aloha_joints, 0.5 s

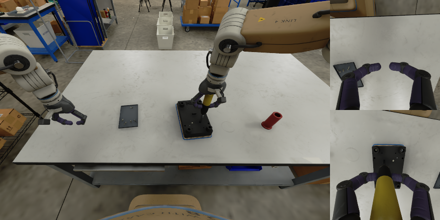R joints 111 9 -120 75 -67 25 61, 465 -163 150, 0 1 -100, -9 100 1, 23, tips 0 -21 129, 0 19 130. L joints 106 46 -116 93 -74 9 46, 411 373 107, 0 0 -100, 0 100 0, 17, tips 0 17 130, 0 -16 130. Torso joints 469. Base. Head 0 50. Camera 100 2 574, 64 0 -77, 0 -100 0
[1.845, 0.810, -2.021, 1.623, -1.292, 0.155, 0.796, 0.13, 0.000, 0.017, 0.130, 0.000, -0.016, 0.130, 1.934, 0.158, -2.097, 1.311, -1.177, 0.437, 1.072, 0.19, 0.000, -0.021, 0.129, 0.000, 0.019, 0.130, 0.469, 0.000, 0.000, 0.000, 0.001, 0.873]

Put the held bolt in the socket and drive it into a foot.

[1.846, 0.809, -2.021, 1.623, -1.293, 0.156, 0.796, 0.13, 0.000, 0.017, 0.130, 0.000, -0.016, 0.131, 1.920, 0.158, -2.103, 1.308, -1.169, 0.431, 1.070, 0.07, 0.000, -0.002, 0.118, 0.000, -0.011, 0.111, 0.469, 0.000, 0.000, 0.000, 0.001, 0.873]
